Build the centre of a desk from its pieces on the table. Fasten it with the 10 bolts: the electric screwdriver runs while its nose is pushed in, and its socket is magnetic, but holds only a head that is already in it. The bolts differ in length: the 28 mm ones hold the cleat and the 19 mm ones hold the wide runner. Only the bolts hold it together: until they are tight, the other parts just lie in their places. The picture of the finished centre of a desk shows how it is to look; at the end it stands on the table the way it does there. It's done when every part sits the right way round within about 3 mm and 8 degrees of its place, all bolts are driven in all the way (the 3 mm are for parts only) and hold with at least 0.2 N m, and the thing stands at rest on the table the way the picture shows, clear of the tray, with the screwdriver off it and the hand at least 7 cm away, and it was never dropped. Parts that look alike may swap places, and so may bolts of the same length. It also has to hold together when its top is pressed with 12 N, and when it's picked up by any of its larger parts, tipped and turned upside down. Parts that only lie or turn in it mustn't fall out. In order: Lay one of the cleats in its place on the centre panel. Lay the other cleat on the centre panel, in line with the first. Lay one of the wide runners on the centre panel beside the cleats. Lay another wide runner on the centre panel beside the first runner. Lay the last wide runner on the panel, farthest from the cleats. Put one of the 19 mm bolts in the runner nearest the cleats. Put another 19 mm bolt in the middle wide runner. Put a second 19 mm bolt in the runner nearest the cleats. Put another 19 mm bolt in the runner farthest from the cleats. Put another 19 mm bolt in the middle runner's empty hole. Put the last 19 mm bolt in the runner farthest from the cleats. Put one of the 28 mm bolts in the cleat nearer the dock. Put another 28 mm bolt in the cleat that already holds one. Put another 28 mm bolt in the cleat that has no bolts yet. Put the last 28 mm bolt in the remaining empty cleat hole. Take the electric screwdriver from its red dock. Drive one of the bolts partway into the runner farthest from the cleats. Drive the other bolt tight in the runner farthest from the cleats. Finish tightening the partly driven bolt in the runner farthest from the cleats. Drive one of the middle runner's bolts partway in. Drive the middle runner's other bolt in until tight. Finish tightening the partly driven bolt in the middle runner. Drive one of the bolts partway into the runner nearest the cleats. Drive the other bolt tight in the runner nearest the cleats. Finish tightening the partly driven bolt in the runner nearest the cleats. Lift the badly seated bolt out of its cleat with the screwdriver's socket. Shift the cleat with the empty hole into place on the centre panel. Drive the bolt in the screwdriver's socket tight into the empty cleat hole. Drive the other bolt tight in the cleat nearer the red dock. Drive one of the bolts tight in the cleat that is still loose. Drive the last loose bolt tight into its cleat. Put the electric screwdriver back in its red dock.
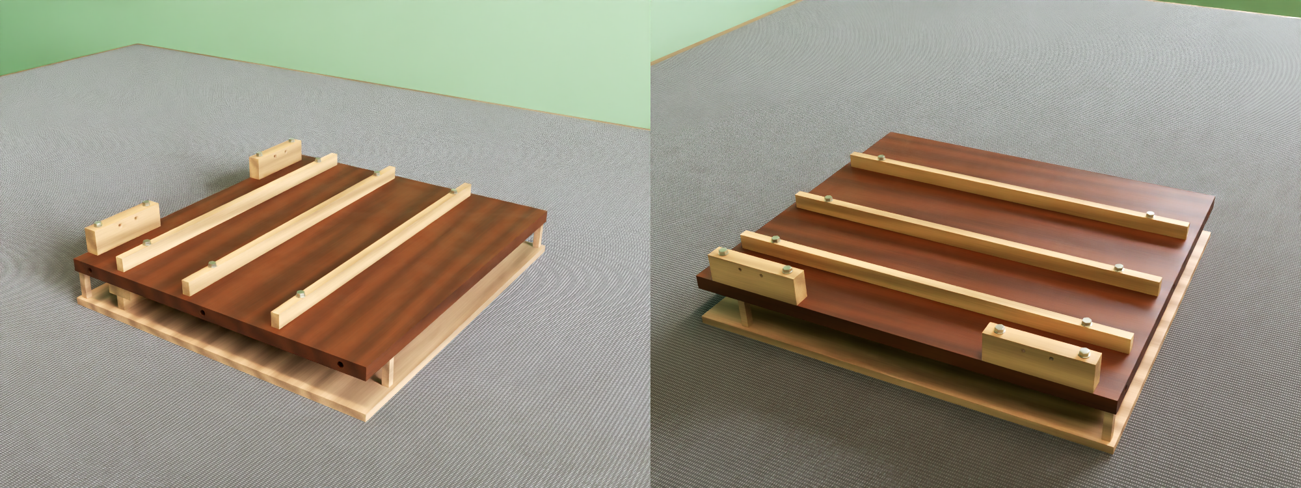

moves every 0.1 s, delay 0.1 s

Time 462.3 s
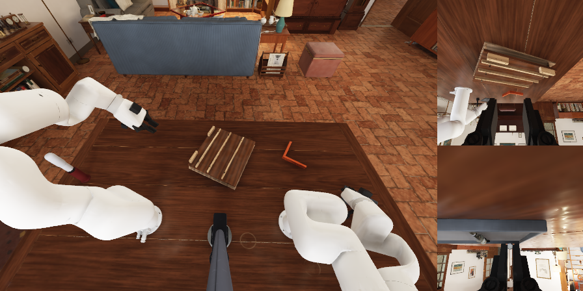C554 R662692320541565564416499554005e586614211 L423639377564577498503500600030e404560278

R484478519488507511500
R478484523482511516500
R470491527480513520500e533456527
R466496527479515520500
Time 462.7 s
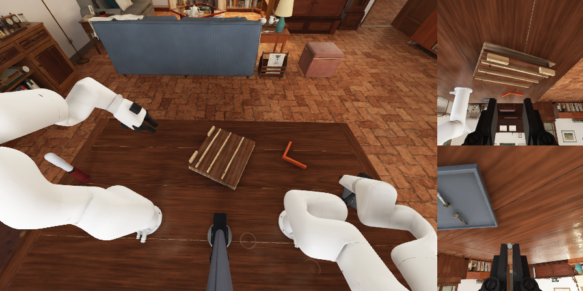C554 R654684328533584543424496565005e589598217 L423639377564577498503500600030e404560278

R463496531480516519500
R462495535483517518500
R461495537487518516500
R459496536491518513500e535478555
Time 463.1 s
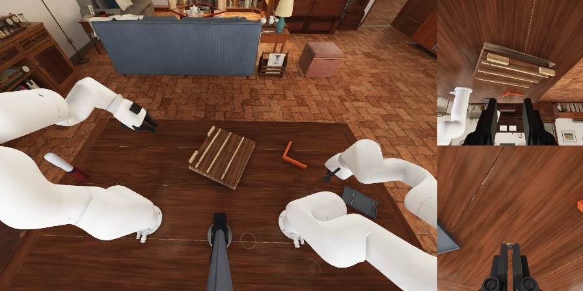C554 R638682342513598512444497583005e611582235 L423639377564577498503500600030e404560278

R458497534494517509500
R457496535497518507500e514484548
R457497531498518505500
R456496529499518504500
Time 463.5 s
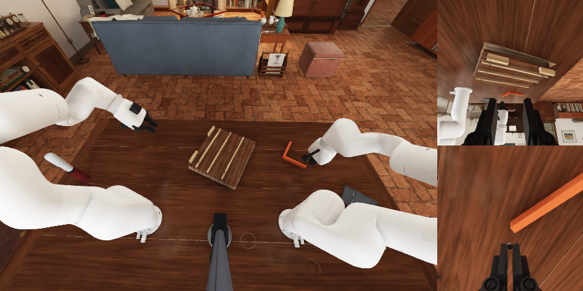C554 R619681356502600501469499595005e621573258 L423639377564577498503500600030e404560278

R454496527500517503500e494487535
R455495527501517502500
R453496526501517502500
R453496526501517503500e483490532
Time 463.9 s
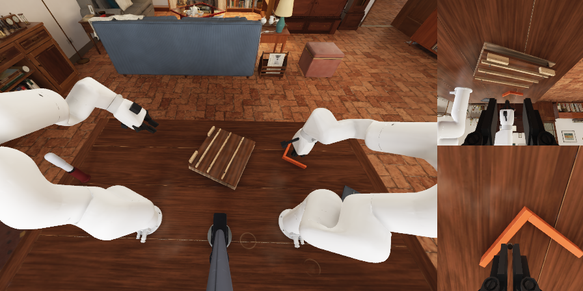C554 R599679367499600500495500600005e618567275 L423639377564577498503500600030e404560278

R452497525502517504500
R453496524502517506500
R451496523503516508500e482495522
R452495522505516510500
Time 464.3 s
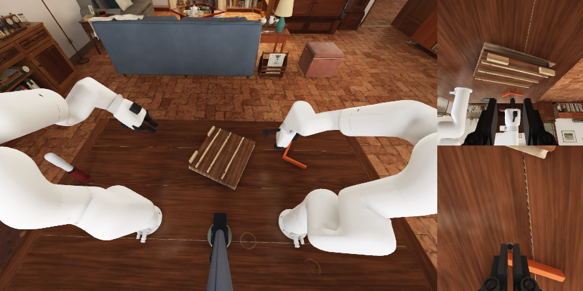C554 R577678378493600503521499598005e608562289 L423639377564577498503500600030e404560278

R451495520506517513500
R449493519508517516500e499501511
R448494517510517519500
R449496515511516520500
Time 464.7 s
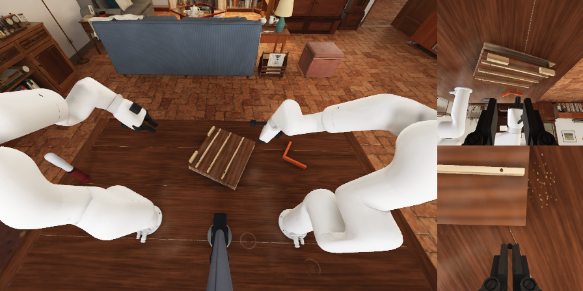C554 R555675386475596515545497589005e603561296 L423639377564577498503500600030e404560278

R457500512511514518500
R469506510509511514500
R482510506506507508500
R491510502503503504500
